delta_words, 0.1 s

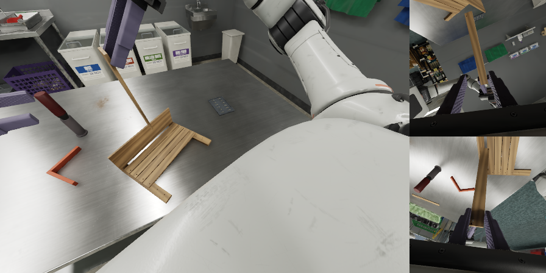R -195 120 319, -54 78 -32, 68 17 -71, 30. L -359 176 215, 82 13 56, -51 -27 81, 50. Base. Head -39 51. Camera 505, 0 78 63, 100 0 0

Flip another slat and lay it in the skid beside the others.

R left 33 up 14 near 29 tipnear 3 cw 2 tipleft 4 close 10 L right 22 up 7 away 8 ccw 4 tipright 8 B500500500
